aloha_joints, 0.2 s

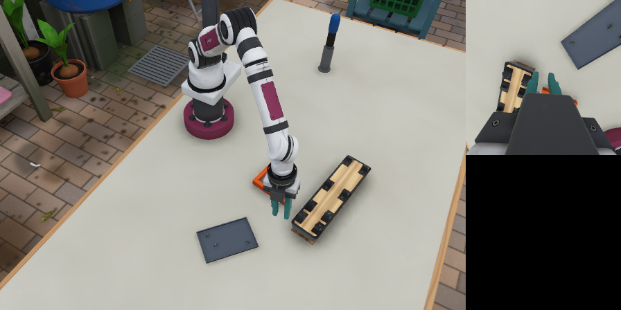R joints 35 40 93 -9 48 33, 385 -262 852, 11 -2 -99, -99 -10 -10, 20. Camera 539 -804 1764, -31 55 -78, 87 49 1
[0.619, 0.693, 1.623, -0.159, 0.843, 0.584, 0.25]

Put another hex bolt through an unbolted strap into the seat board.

[0.716, 0.736, 1.591, -0.198, 0.865, 0.692, 0.25]
